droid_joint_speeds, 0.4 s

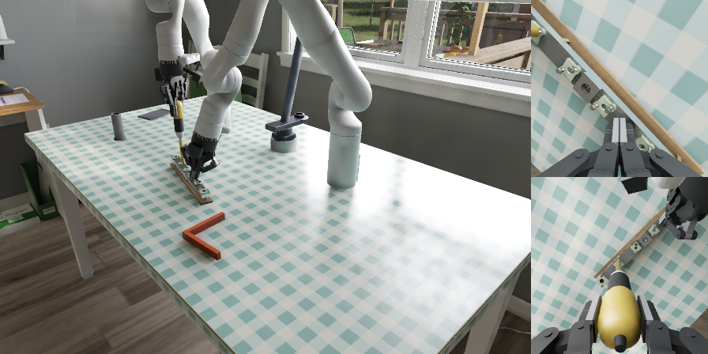R joints 10 25 -39 97 17 63 68, 394 -70 984, 1 1 -100, 85 53 1, 36. L joints 6 39 -32 122 61 11 63, 427 63 816, 18 -30 -94, -46 82 -35, 0. Camera 981 1032 1339, -59 -68 -44, -76 65 -1

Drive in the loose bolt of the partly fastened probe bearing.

[0.00, 0.00, 0.00, 0.01, 0.00, 0.00, 0.00, 0.69, 0.00, 0.00, 0.00, 0.00, 0.00, 0.00, 0.00, 1.00]
